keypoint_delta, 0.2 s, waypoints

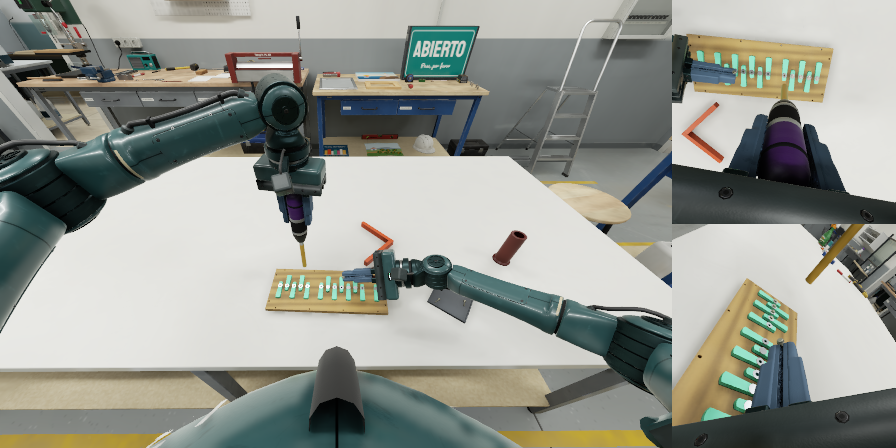R 30 489 347, -94 29 16, -12 -75 65, 2. L -76 297 352, 0 100 3, -98 -1 17, 32. Base. Head 0 42. Camera 563, 0 67 74, 100 0 0

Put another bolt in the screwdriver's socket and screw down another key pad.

R478509499491467501498481501 L500499500532500494468500505 B500500500
